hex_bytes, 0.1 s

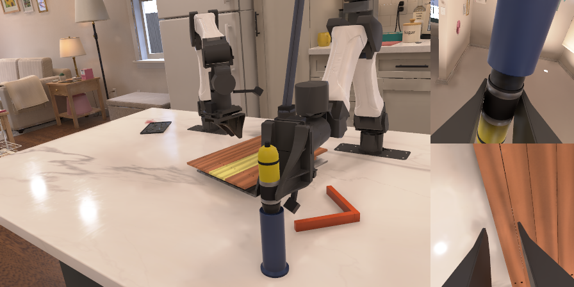R 31 334 1052, 1 100 -2, 62 -2 -78, 33. L 59 265 516, -59 0 -81, 81 0 -59, 32. Camera 411, -3 32 95, 100 10 0

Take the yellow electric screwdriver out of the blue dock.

7B87768068098047CCB257FF80080080480C800A5A
